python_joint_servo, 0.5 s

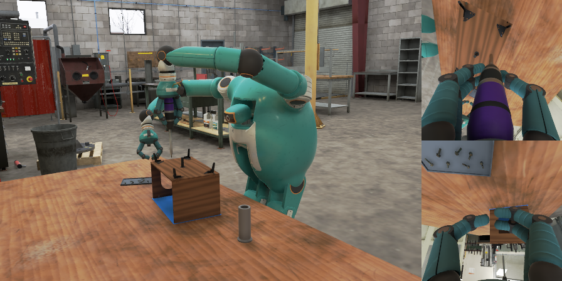R joints 53 87 -66 101 -55 43 23, 440 -301 879, 20 59 -78, -95 30 -1, 7, tips 0 -12 130, 12 12 131, -12 12 131. L joints 112 43 -80 76 -70 93 66, 511 75 1111, 0 -2 -100, 99 17 0, 21, tips 0 20 144, 12 -19 146, -12 -18 146. Torso joints 484. Base. Camera 1099 1338 1319, -51 -84 -20, -85 52 -3
right.servo_j([0.918, 1.510, -1.151, 1.770, -0.954, 0.750, 0.394])
right.gripper.move(0.007)
right.move_thumb(0.000, -0.012, 0.130)
right.move_index(0.012, 0.012, 0.131)
right.move_middle(-0.012, 0.012, 0.131)
left.servo_j([1.954, 0.757, -1.403, 1.319, -1.229, 1.631, 1.150])
left.gripper.move(0.021)
left.move_thumb(0.000, 0.020, 0.144)
left.move_index(0.012, -0.019, 0.146)
left.move_middle(-0.012, -0.018, 0.146)
torso.move(0.484)
base.move(0.000, 0.000, 0.000)

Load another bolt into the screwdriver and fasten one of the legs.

right.servo_j([1.211, 1.446, -1.430, 1.773, -1.364, 0.833, 1.618])
right.move_thumb(0.000, -0.013, 0.130)
right.move_index(0.012, 0.013, 0.131)
right.move_middle(-0.012, 0.011, 0.131)
left.servo_j([1.925, 0.876, -1.445, 1.262, -1.243, 1.634, 1.333])
left.gripper.move(0.007)
left.move_thumb(0.000, -0.010, 0.129)
left.move_index(0.012, 0.005, 0.135)
left.move_middle(-0.012, 0.004, 0.136)
torso.move(0.485)
